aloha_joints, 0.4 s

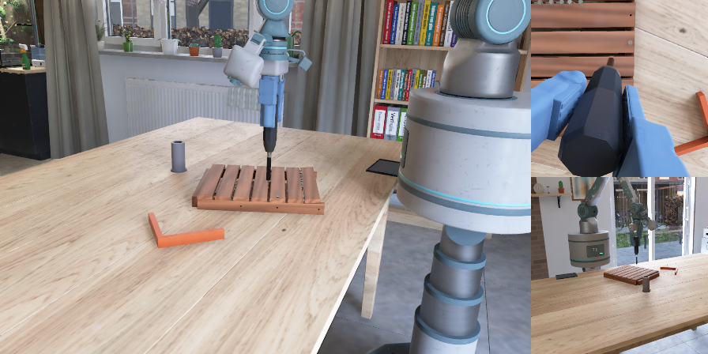R joints -28 33 119 -1 28 25, 445 222 209, 2 0 -100, -8 100 0, 29. Torso joints 285. Base. Camera 65 1122 405, 37 -87 -32, -92 -40 3
[-0.497, 0.573, 2.076, -0.026, 0.480, 0.430, 0.32, 0.285, 0.000, 0.000, 0.000]

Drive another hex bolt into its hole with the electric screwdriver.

[-0.534, 0.668, 1.884, -0.023, 0.566, 0.464, 0.00, 0.285, 0.000, 0.000, 0.000]
